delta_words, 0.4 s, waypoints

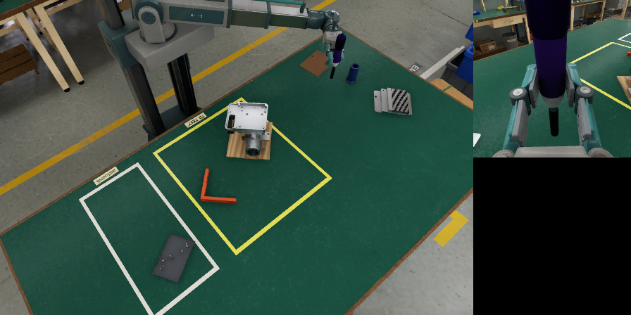R 342 948 1064, -2 1 -100, -100 0 2, 28. Base. Camera 1185, -4 84 55, 100 5 0

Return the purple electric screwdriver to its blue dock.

R right 131 down 29 away 113 ccw 9 close 28 B500500500
